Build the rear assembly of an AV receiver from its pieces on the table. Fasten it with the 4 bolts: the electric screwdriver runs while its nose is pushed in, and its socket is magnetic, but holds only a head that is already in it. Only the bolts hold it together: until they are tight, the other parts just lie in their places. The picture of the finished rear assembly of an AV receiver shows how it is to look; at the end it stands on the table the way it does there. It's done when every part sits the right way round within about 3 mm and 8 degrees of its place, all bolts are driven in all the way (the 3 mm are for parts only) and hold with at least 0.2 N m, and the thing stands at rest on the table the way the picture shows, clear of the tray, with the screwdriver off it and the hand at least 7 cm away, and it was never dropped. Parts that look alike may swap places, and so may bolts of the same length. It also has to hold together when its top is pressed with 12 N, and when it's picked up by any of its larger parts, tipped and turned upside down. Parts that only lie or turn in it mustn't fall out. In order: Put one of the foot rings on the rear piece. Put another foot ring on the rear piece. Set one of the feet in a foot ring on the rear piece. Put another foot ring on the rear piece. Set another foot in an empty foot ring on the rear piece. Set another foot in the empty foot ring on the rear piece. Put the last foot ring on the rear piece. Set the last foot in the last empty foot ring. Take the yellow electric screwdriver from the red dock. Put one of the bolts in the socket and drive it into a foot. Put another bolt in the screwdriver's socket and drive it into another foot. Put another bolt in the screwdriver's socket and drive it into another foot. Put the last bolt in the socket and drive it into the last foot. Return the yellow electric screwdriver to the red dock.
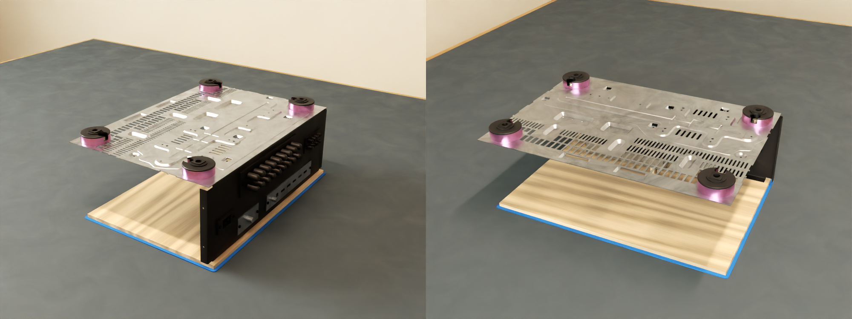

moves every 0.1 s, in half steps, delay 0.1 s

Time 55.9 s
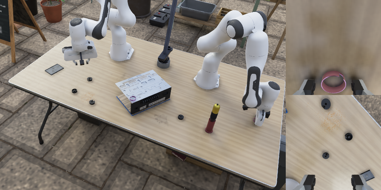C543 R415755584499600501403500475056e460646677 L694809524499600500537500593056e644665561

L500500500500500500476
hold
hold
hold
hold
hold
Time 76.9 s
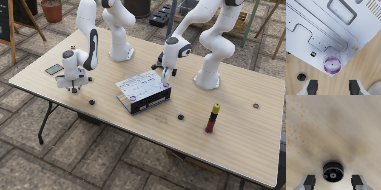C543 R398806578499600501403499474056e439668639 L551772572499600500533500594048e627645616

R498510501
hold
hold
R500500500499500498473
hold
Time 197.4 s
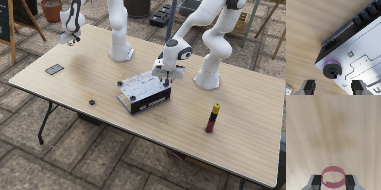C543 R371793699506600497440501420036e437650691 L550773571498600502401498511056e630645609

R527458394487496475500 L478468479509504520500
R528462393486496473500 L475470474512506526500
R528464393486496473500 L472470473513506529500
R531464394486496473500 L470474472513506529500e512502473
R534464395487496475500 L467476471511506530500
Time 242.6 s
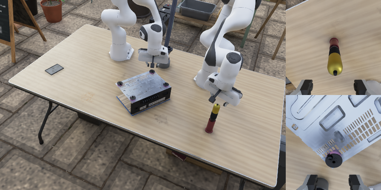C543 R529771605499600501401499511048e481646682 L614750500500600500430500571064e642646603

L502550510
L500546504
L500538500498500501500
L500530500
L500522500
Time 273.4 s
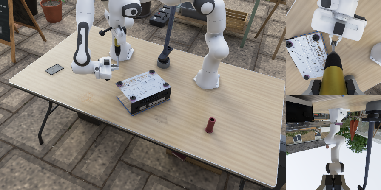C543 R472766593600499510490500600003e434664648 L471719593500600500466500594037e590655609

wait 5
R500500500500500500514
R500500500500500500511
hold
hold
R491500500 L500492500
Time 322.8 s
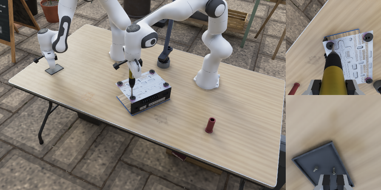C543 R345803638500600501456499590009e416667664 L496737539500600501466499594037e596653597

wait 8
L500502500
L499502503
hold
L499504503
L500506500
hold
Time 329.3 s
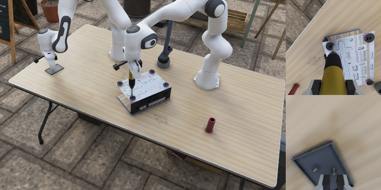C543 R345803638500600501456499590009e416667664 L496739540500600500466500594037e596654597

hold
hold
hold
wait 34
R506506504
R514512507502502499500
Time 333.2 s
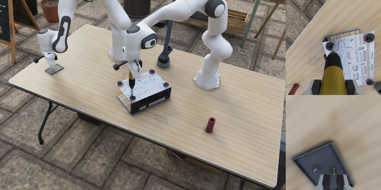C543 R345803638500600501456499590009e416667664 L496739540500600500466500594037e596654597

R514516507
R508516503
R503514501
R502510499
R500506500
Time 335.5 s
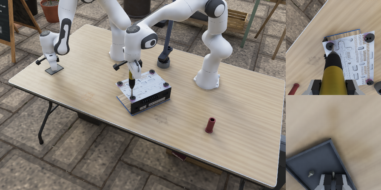C543 R347808639501600502457499590006e415669663 L496739540500600500466500594037e596654597

R504494500 L500496500
R509492500 L500486500
R514494502 L500478500
R517500503 L501470502
R514502502 L501466502
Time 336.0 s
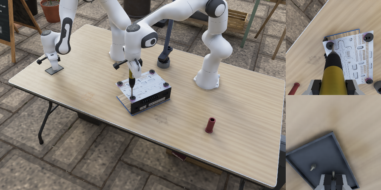C543 R350807640501600502457499590006e416667664 L496736540500600500466500594037e597653597

R509504500 L500480500
R505504502 L498490501
R503506501
R502504499500500500504
R500502500
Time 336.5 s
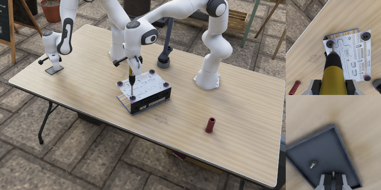C543 R351808640501600502457499590009e416667664 L496733540500600500466500594037e598653598

hold
R500496500
R500488500
R495480498
R489480494500500500497
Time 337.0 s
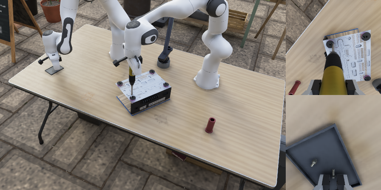C543 R351806640501600502457499590010e417666664 L496733540500600500466500594037e598653598

R486484493
R487490495500500500509
R492494497500500500504
hold
hold
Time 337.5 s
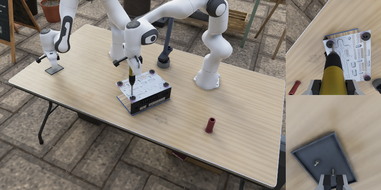C543 R349804639501600502457499590007e418666664 L496733540500600500466500594037e598653598

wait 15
R500504500
R500514500498502501500
R500520500
R500518500
R499512498
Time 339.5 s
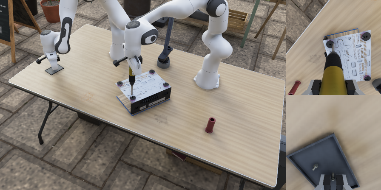C543 R349807639501600501458499591007e416667664 L496733540500600500466500594037e598653598

R500510500
R502508499
R500504500
R500502500
hold
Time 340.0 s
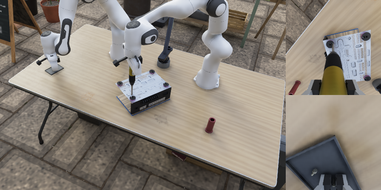C543 R348809639500600501458499591007e415669663 L496733540500600500466500594037e598653598

hold
hold
hold
hold
R500500500500500500492
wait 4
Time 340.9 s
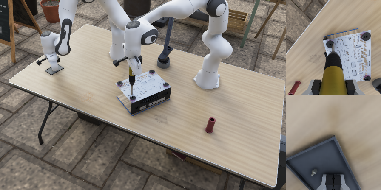C543 R349809639500600501458499591002e415669663 L496733540500600500466500594037e598653598

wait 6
R500500500500500500509
hold
hold
R500500500500500500509
hold
hold
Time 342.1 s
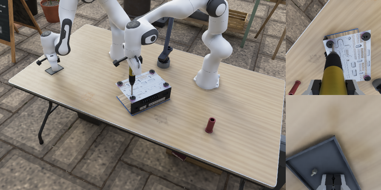C543 R348809639500600501458499591002e415669663 L496733540500600500466500594037e598653598

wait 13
R502492499 L498492501
R502474499 L496482506
R514454496499502494500 L491472515
R536438488502504484500 L484464527
R561434479503506472500 L476462539
R580440473506508460500 L468460552
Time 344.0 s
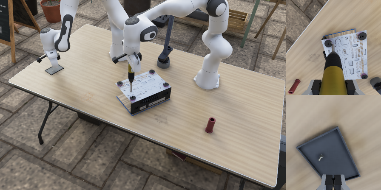C543 R352800638505600501459501591002e421663665 L494728543500600500466500594037e598652598

R591448472508510450500 L465464558
R595452468509510448500 L464466560
R598456464509510448500 L463470559
R602462463509510448500 L462472557
R604464464509508448500 L459474560
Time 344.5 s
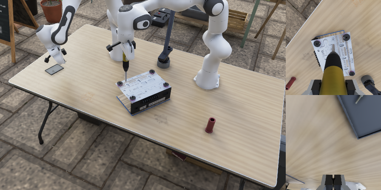C543 R378786629547588505471510595002e430657667 L484719559500600499466501594037e595653602

R603468465511508447500 L461474564
R601468465512508449500 L461474564
R602468463512508449500 L459474565e475512518
R602468463512506449500 L457478565
R604474464514506448500 L456478564
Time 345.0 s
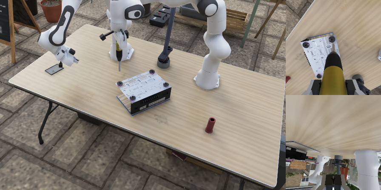C543 R405777620581558508483510598002e429659663 L473712576500600500466500594037e589656605

R604476464514506448500 L458480563
R604474464515504447500 L457484561
R604474462514502450500 L458488558
R602476463513502452500 L462494552
R596478465512502459500 L464498547
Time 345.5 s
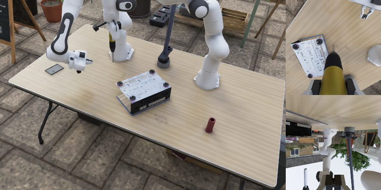C543 R429771611597521510489504599002e425663658 L463709590500600499466501594037e582660607

R592482470507502473500 L470502536
R579486475504502485500 L474504525
R561490479 L480506520
R543494483 L484510514
R533494485 L488510508
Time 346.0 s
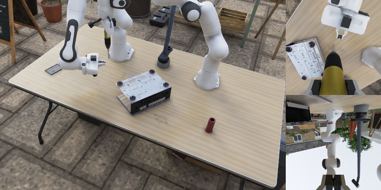C543 R451766604600499509491499600002e427665653 L455710600500600499466501594037e575666609

R520496491 L493508503
R509498496
hold
hold
hold
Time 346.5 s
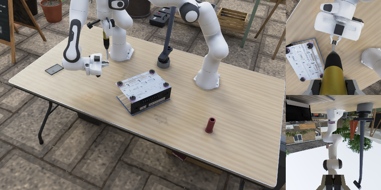C543 R456765602600499509491500600002e429664652 L454712601500600500466500594037e573668610

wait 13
L501504502
L502514504
L502520505
L504518505
L503512503
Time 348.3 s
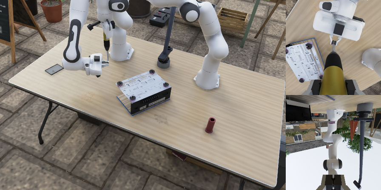C543 R456765602600499509491500600002e429664652 L454715601500600500466501594037e574667610

L501508502
L501508502
L500508500
L500506500
R500498500500498500509 L500506500
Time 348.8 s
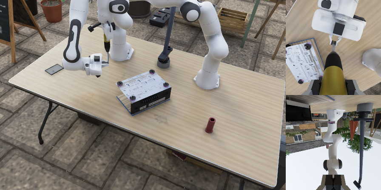C543 R456766602600499509491499600003e429664652 L454718602500600500466500594037e574666610

hold
R502496499500500500500 L504500500
L504500500
R499498498
L502502499
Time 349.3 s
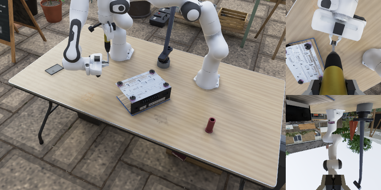C543 R456765601600499509491499600003e429664652 L455718602500600499466500594037e575666610

L504502500
L504502500
L501502502
R500498500
L498502501
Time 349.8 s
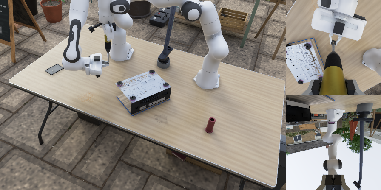C543 R456765601600499509491499600003e429664652 L455718602500600499466501594037e576665610

hold
L497502497
hold
L500502496
hold
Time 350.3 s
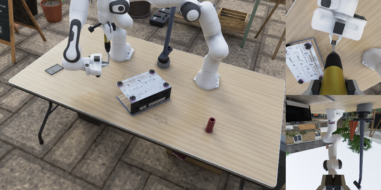C543 R456765601600499509491499600003e429664652 L455718602500600500466500594037e575666610

L503502497
L504502500
L503502503
L500502504
L499500507
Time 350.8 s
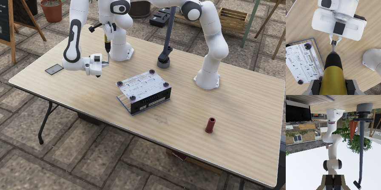C543 R456765601600499509491499600003e429664652 L455718602499600499466501594037e576665610

L498502505
L495500504
L496502502
L499502498
L501504497
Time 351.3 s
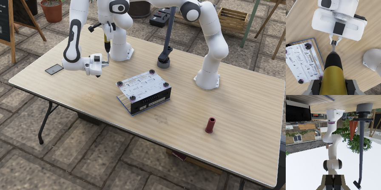C543 R456765601600499509491499600003e429664652 L455718602500600498466502594037e575666610

hold
L500506500
L500508500
L500510500
L500510500
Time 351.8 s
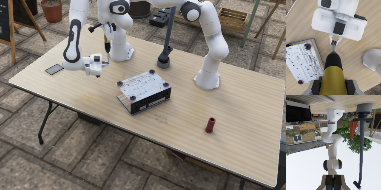C543 R456766601600499509491499600003e429664652 L455719602500600499466501594037e575666610

R500498500 L500510500
R500496500
L500504500
L501500497
R500498500 L502498499
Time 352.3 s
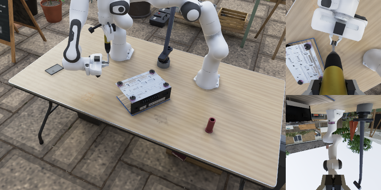C543 R456765601600499509491499600003e429664652 L455719602500600499466501594037e575666610

R500500500500500500500 L500498500
hold
hold
hold
hold
R500498500
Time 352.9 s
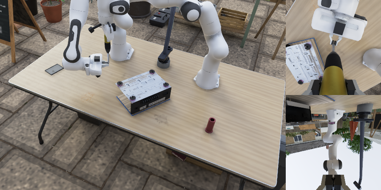C543 R456766601600500509491499600002e429664652 L455719602500600500466500594037e575666610

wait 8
R500500500500500500514
R500500500500500500512
hold
hold
R489498500 L500494500
R469500499 L498484501
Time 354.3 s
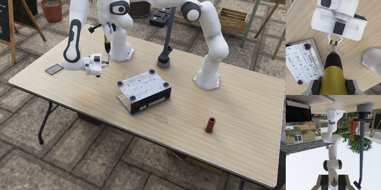C543 R456766601600500509491499600014e429664652 L455719601500600500466500594037e575666610

R445504499491500504500 L503476501
R426508501474498512500 L511476500
R419508506457498517500 L524480500
R424510510445494523500 L538484501
R430512514438490528497 L550490499
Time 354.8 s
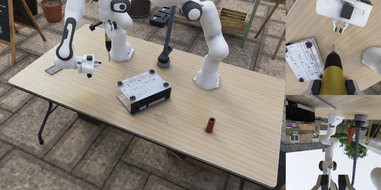C543 R439767602599511509489521597014e426664655 L458715602500600499466500594037e580662610

R432512515436486529509 L560494501
R433512517437482531497 L566496501
R434510519437478531500 L566498501
R434512519439474530500 L567502498
R434516519443472530503 L565504499
